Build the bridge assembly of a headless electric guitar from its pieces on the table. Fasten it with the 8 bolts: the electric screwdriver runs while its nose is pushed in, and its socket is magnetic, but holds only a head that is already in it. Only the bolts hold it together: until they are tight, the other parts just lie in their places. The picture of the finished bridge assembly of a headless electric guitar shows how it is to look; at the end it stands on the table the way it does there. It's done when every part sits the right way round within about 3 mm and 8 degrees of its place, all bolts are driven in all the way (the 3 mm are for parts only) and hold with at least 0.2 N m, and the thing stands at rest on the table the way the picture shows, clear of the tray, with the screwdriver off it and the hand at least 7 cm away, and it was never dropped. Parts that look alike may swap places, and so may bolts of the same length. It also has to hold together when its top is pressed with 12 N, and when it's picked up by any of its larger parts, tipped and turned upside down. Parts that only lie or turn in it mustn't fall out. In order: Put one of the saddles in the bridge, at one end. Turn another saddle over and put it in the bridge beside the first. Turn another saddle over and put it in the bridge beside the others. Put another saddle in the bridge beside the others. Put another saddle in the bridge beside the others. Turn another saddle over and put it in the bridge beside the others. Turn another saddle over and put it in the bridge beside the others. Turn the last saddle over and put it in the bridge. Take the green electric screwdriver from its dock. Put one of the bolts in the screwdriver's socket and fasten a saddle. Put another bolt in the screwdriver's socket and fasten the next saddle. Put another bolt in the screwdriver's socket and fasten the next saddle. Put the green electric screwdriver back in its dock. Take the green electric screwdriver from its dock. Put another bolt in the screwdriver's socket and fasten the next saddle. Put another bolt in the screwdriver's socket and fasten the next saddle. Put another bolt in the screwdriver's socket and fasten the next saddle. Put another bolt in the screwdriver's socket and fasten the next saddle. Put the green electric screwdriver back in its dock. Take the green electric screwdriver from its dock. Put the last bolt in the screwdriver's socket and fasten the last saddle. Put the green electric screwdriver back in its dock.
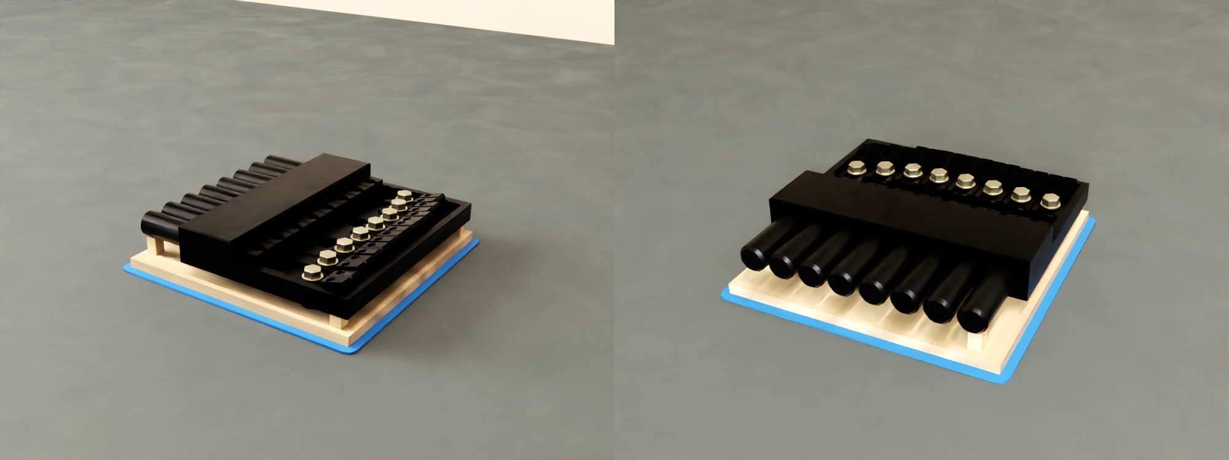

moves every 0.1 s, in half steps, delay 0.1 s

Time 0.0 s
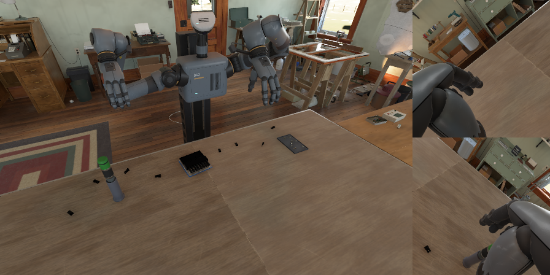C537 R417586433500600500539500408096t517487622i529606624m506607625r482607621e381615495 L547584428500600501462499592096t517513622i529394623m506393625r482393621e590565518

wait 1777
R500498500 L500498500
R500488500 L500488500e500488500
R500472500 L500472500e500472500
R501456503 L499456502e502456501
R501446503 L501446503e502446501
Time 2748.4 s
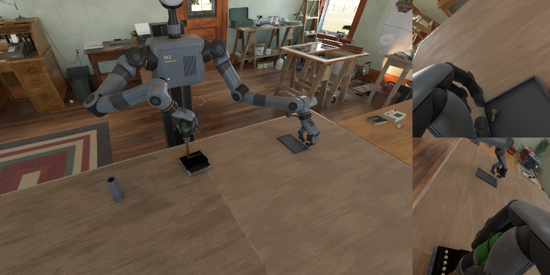C537 R477631441500600505599499514025t517517624i524558625m506561624r486543556e372609461 L631674465500600500451500587005t517469607i525438609m506456575r487459566e550633538

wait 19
Ri500489496
Ri500489496
Ri500489496
Ri500489496
Ri500489496
Ri500489496
Ri500489496
Ri500489496
Ri500489496
Ri500489496
Ri500489496
Ri500489496
Ri500489496
Ri500489496
Ri500489496
Ri500489496
Ri500489496
Ri500489496
Ri500489496
Ri500489496
Ri500489496
Ri500489496
Ri500489496
Ri500489496
Ri500489496
Ri500489496
Ri500489496
Ri500489496
Ri500489496
Ri500489496
Ri500489496
Ri500489496
Ri500489496
Ri500489496
Ri500489496
Ri500489496
Ri500489496
Ri500489496
Ri500489496
Rt502529493i500489496
Ri500489496
Ri500489496
Ri500489496
Ri500489496
Ri500489496
Ri500489496
Ri500489496
Ri500489496
Ri500489496
Ri500489496
Ri500489496
Ri500489496
Ri500489496
Ri500489496
Ri500489496
Ri500489496
Ri500489496
Ri500489496
Ri500489496
Ri500489496
Ri500489496
Ri500489496
Ri500489496
Ri500489496
Ri500489496
Ri500489496
Ri500489496
Ri500489496
Ri500489496
Ri500489496
Ri500489496
Ri500489496
Ri500489496
Ri500489496
R500500500i500489496
R500502500i500489496
R500504500i500489496
R500506500
R500508500
R500508500
hold
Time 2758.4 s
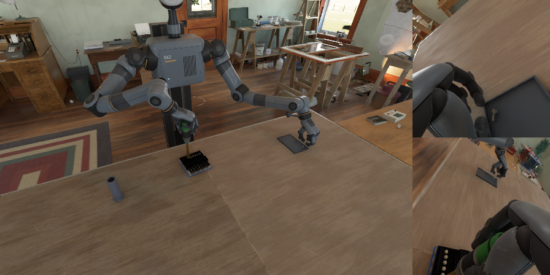C537 R477631441500600504599499514025t517517624i524558625m506561624r486543556e372609461 L631674465500600500451500587005t517469607i525438609m506456575r487459566e550633538

hold
R498508499
hold
hold
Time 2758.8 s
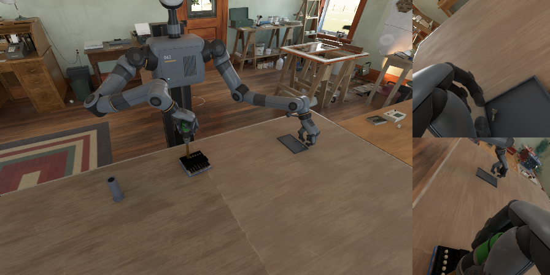C537 R477632441500600504599499514025t517517624i524558625m506561624r486543556e372610461 L631674465500600500451500587005t517469607i525438609m506456575r487459566e550633538

R500508500
hold
R498506499
R498506499
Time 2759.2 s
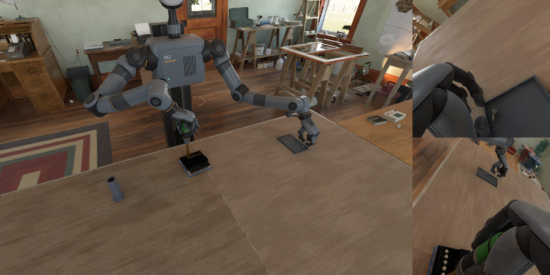C537 R477632441500600504599499514025t517517624i524558625m506561624r486543556e372610461 L631674465500600500451500587005t517469607i525438609m506456575r487459566e550633538

R498508499
hold
hold
R498508499
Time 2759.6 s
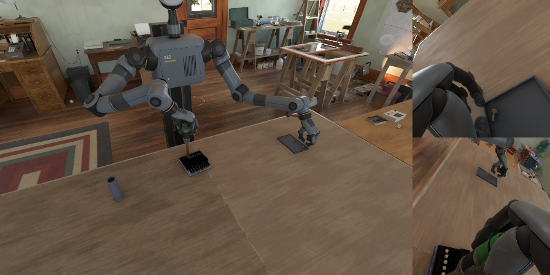C537 R477632441500600504599499514025t517517624i524558625m506561624r486543556e372610461 L631674465500600500451500587005t517469607i525438609m506456575r487459566e550633538

hold
R498508499
R500508500
hold
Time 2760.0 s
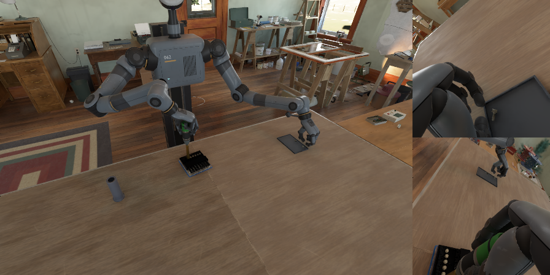C537 R476632441500600504599499514025t517517624i524557625m506561624r486543556e372610461 L631674465500600500451500587005t517469607i525438609m506456575r487459566e550633538

R499508502i500490496
hold
R498508499
hold
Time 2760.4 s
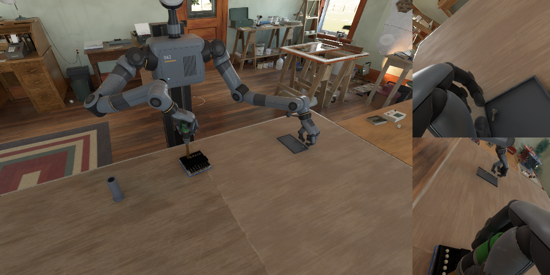C537 R476633441500600504599499514025t517517624i524557625m506561624r486543556e372610461 L631674465500600500451500587005t517469607i525438609m506456575r487459566e550633538

hold
R500508500
hold
R500508500
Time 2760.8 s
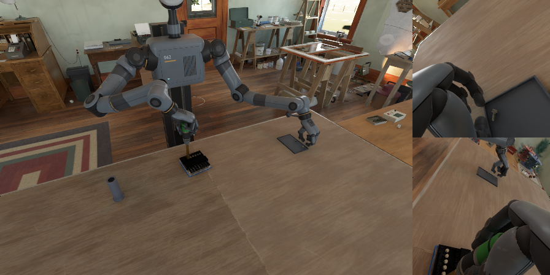C537 R476633441500600504599499514025t517517624i524557625m506561624r486543556e372610461 L631674465500600500451500587005t517469607i525438609m506456575r487459566e550633538

hold
R500508500501500498500
hold
Rt508531492i500493497
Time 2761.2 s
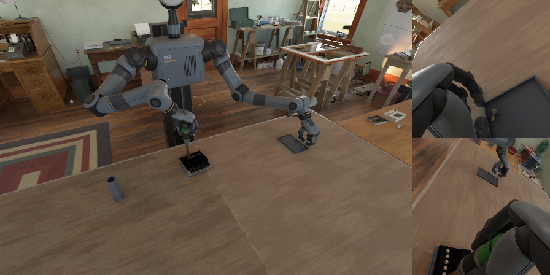C537 R476633441500600504599499515026t512516623i524555624m506561624r486543556e372610462 L631674465500600500451500587005t517469607i525438609m506456575r487459566e550633538

hold
R498508499t504530493i500491497
Ri500489497
hold
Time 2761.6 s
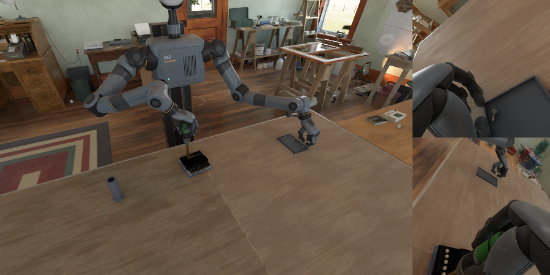C537 R476633441501600504599499514025t518518623i524558625m506561624r486543556e372610462 L631674465500600500451500587005t517469607i525438609m506456575r487459566e550633538

Rt501529493i500489496
hold
hold
Ri500490496
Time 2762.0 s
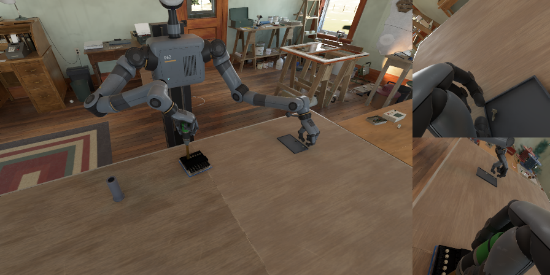C537 R476633441501600504599499514025t517517624i524557625m506561624r486543556e371610462 L631674465500600500451500587005t517469607i525438609m506456575r487459566e550633538

hold
hold
hold
hold
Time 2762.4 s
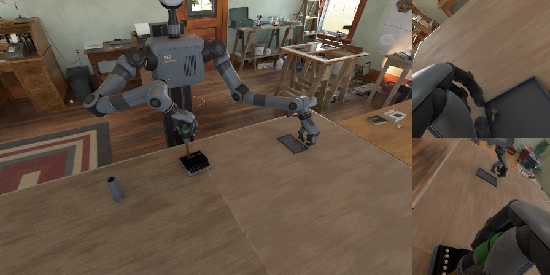C537 R476633441501600504599499514025t517517624i524557625m506561624r486543556e371610462 L631674465500600500451500587005t517469607i525438609m506456575r487459566e550633538

hold
hold
hold
R500504500
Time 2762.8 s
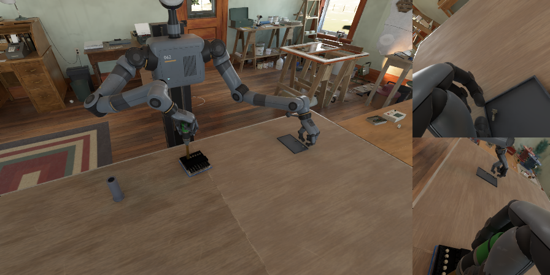C537 R476633441501600504599499514025t517517624i524557625m506561624r486543556e371610462 L631674465500600500451500587005t517469607i525438609m506456575r487459566e550633538

R500498500
R500494500
R500490500
R500484500
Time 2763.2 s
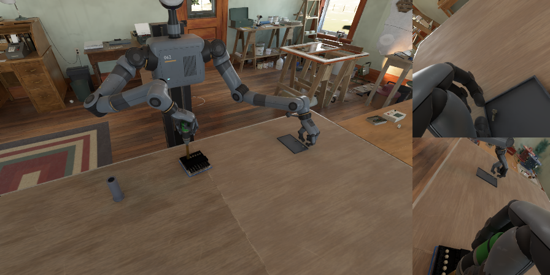C537 R476632441500600505599499514025t517517624i524558625m506561624r486543556e371610461 L631674465500600500451500587005t517469607i525438609m506456575r487459566e550633538

R502474501
R499464502
R499458502
R515464500500494500500
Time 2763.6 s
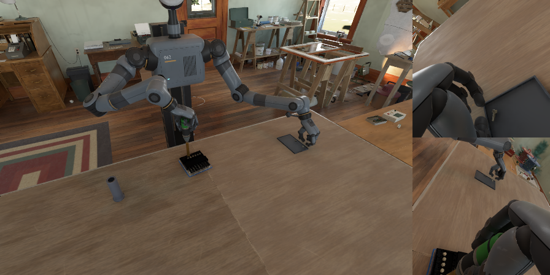C537 R476627441501600505599499514025t517517624i524558625m506561624r486543556e372608460 L631674465500600500451500587005t517469607i525438609m506456575r487459566e550633538

R537472501500486500500
R556472503500478500500t501530493
R570466505500472500500
R578462506498468499500
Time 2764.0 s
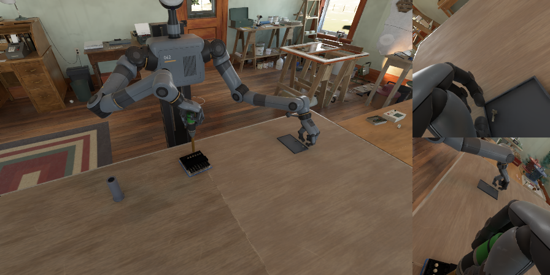C537 R485620441500600505597498526025t517517624i524557625m506561624r486543556e380606454 L631674465500600500451500587005t517469607i525438609m506456575r487459566e550633538

R580462507498466499500
R578462506498466499500
R578462506500468500500
R578460506500468500500m500483492
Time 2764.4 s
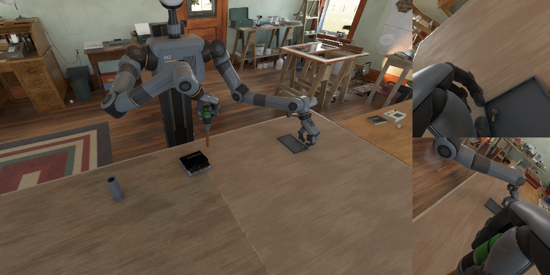C537 R502613442499600504587499549025t517517624i524557625m506561624r486543556e400602445 L631674465500600500450500587005t517469607i525438609m506456575r487459566e550633538

R578460506499468497500
R567466506499472497500
R553474504498478499500
R530484502498488499500
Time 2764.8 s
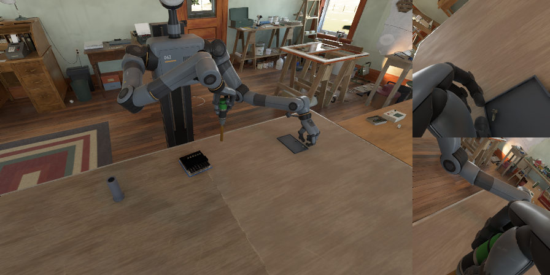C537 R517605443498600504574498567025t517517624i524558625m506561624r486543556e421594441 L631674465500600500450500587005t517469607i525438609m506456575r487459566e550633538

hold
hold
hold
hold
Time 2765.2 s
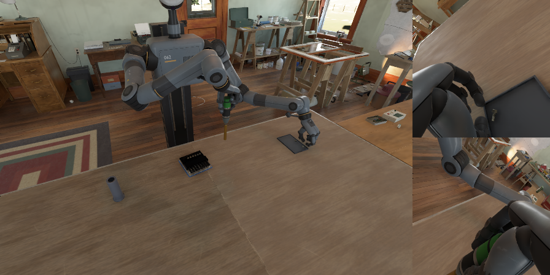C537 R520604444499600503572499570025t517517624i524558625m506561624r486543556e426591442 L631674465500600500451500587005t517469607i525438609m506456575r487459566e550633538

hold
hold
hold
hold
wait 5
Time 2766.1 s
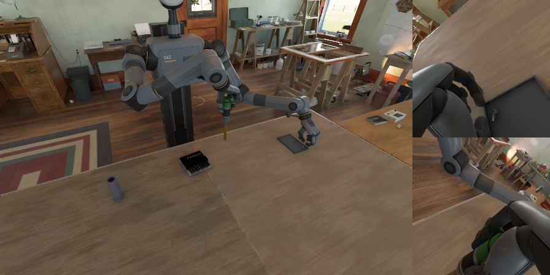C537 R520604443499600503572498570025t517517624i524557625m506561624r486543556e426591442 L631674465500600500451500587005t517469607i525438609m506456575r487459566e550633538

hold
hold
hold
hold
Rt501529492
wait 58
Ri500490497
hold
hold
Rm500482491
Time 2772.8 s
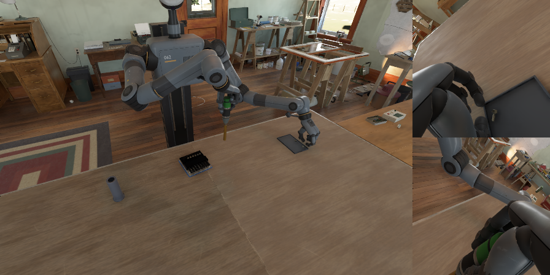C537 R520604443499600503572498570025t517518624i524558625m506561624r486543556e426591442 L631674465500600500451500587005t517469607i525438609m506456575r487459566e550633538

hold
hold
hold
hold
hold
hold
hold
hold
hold
hold
hold
hold
hold
hold
hold
hold
hold
hold
hold
hold
hold
hold
hold
hold
hold
hold
hold
hold
hold
hold
hold
hold
hold
hold
hold
hold
hold
hold
hold
hold
hold
hold
hold
hold
hold
hold
hold
hold
hold
hold
hold
hold
hold
hold
hold
hold
hold
hold
hold
hold
hold
hold
hold
hold
hold
hold
hold
hold
hold
hold
hold
hold
hold
hold
hold
hold
hold
hold
hold
hold
hold
hold
Rt502529493
hold
hold
hold
hold
hold
hold
hold
hold
hold
hold
hold
hold
hold
hold
hold
hold
hold
hold
hold
hold
hold
hold
hold
hold
hold
hold
hold
hold
hold
hold
hold
hold
hold
hold
hold
hold
hold
hold
hold
hold
hold
hold
hold
hold
hold
hold
hold
hold
hold
hold
hold
hold
hold
hold
hold
hold
hold
hold
hold
hold
hold
hold
hold
hold
hold
Ri500489496
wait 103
Rm500482490
hold
hold
hold
